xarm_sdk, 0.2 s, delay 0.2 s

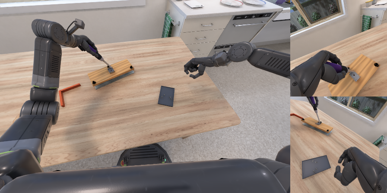R 482 -270 155, -13 28 -95, 87 49 2, 2, tips 17 35 106, 18 59 107, 6 43 74, -10 40 66, -22 39 60. L 641 254 204, 11 -32 -94, -98 -17 -6, 22, tips 24 -29 123, 23 -66 125, 6 -65 124, -10 -43 56, -22 -42 51. Base. Head -3 53. Camera 110 -5 555, 53 -4 -85, -6 -100 0
right.set_servo_cartesian([482.2, -270.0, 154.5, 178.8, -18.1, 119.5])
right.set_gripper_position(14)
right.move_thumb(17.5, 34.5, 106.4)
right.move_index(18.3, 59.0, 107.4)
right.move_middle(6.1, 43.3, 74.3)
right.move_ring(-9.6, 40.4, 66.4)
right.move_little(-21.6, 39.4, 59.9)
left.set_servo_cartesian([640.9, 254.4, 204.2, -176.6, -19.4, -81.4])
left.set_gripper_position(191)
left.move_thumb(23.7, -28.9, 123.3)
left.move_index(22.9, -65.8, 125.0)
left.move_middle(5.6, -65.1, 124.2)
left.move_ring(-10.3, -42.8, 56.1)
left.move_little(-22.0, -42.0, 50.6)
base.move(0.0, 0.0, 0.0)
head.move(-3.4, 52.8)

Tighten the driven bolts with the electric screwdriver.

right.set_servo_cartesian([481.7, -270.0, 154.6, 178.7, -18.0, 119.4])
right.set_gripper_position(11)
right.move_thumb(17.5, 34.6, 106.4)
right.move_index(18.1, 59.1, 107.3)
right.move_middle(6.1, 43.2, 74.3)
right.move_ring(-9.7, 40.2, 65.7)
right.move_little(-21.5, 39.4, 59.5)
left.set_servo_cartesian([640.1, 256.3, 222.5, -176.6, -19.4, -81.4])
left.set_gripper_position(60)
left.move_thumb(23.5, -51.0, 115.6)
left.move_index(21.4, -53.7, 121.2)
left.move_middle(5.6, -57.0, 121.0)
left.move_ring(-10.4, -42.5, 56.2)
left.move_little(-21.3, -41.3, 51.2)
